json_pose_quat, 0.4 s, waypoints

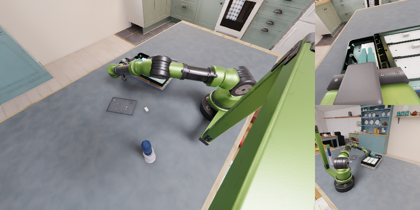R 550 39 65, 14 -95 -29, -99 -15 0, 6. Camera 27 448 533, 36 -41 -84, -75 -67 0
{"arm": {"position": [0.550, 0.039, 0.065], "rotation": [0.387, 0.609, -0.525, 0.451], "gripper": 0.006}}

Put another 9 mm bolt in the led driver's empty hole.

{"arm": {"position": [0.552, 0.030, 0.088], "rotation": [0.274, 0.689, -0.591, 0.317], "gripper": 0.000}}
